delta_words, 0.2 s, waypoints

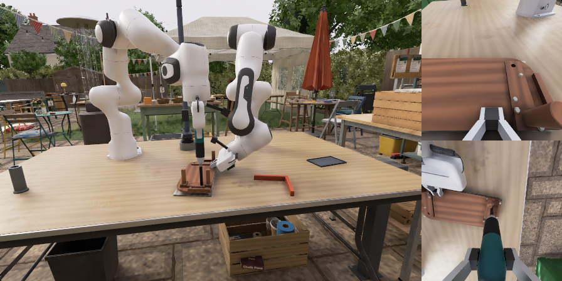R -44 160 729, 2 100 0, 8 0 -100, 31. L 0 346 916, -85 52 8, 10 1 99, 0. Camera 380, -1 25 97, 100 3 0

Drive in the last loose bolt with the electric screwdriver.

R right 1 close 9 L down 6 away 2 tipaway 0 open 1
